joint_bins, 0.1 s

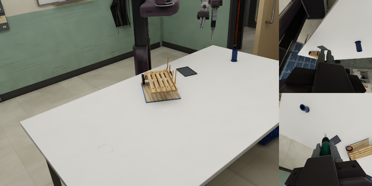R joints 0 11 37 104 0 27 0, 393 -186 362, 0 -1 -100, 1 -100 1, 31. L joints 26 58 23 98 49 41 1, 329 198 208, -16 -63 -76, 97 -26 0, 10. Torso joints 911. Base. Camera 224 -2054 794, -18 87 -47, 98 16 -8

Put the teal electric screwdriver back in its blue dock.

128 128 128 128 128 128 128 56 128 128 128 128 128 128 128 27 128 133 138 131
